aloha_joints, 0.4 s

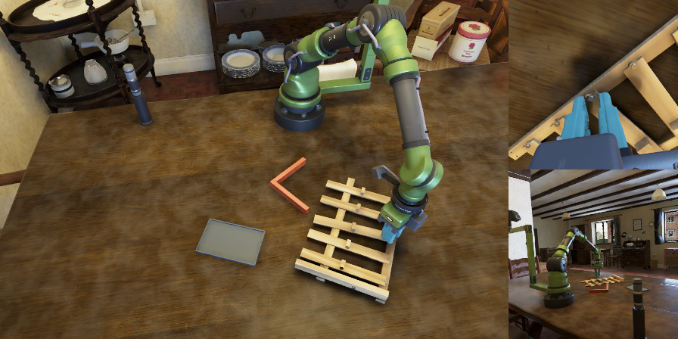R joints -25 48 -20 80 0 65 -46, 497 107 791, 0 0 -100, 49 -87 0, 15. Camera 884 -242 1508, -66 6 -74, 14 99 -4
[-0.429, 0.832, -0.341, 1.402, 0.007, 1.127, -0.803, 0.16]

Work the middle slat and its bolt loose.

[-0.431, 0.828, -0.341, 1.416, 0.010, 1.112, -0.799, 0.16]
